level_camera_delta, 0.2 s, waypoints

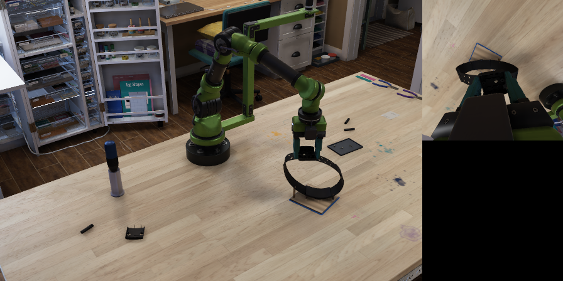R 274 806 1250, 1 100 3, -100 1 2, 54. Camera 1757, -1 52 86, 100 3 0

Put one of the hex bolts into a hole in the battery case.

R500500501503506501495
